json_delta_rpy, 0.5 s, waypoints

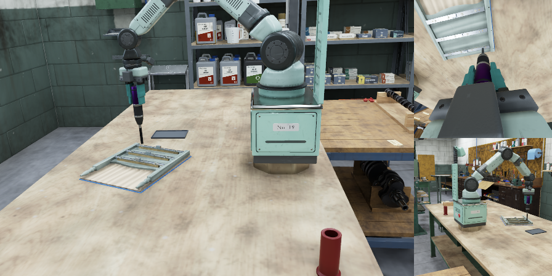R 522 -98 967, 0 0 -100, 94 -35 0, 34. Camera 81 1213 1284, 13 -93 -33, -99 -12 -5

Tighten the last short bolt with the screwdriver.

{"arm": {"position": {"x": -0.8, "y": 0.3, "z": -3.1}, "grip": 0.00}}
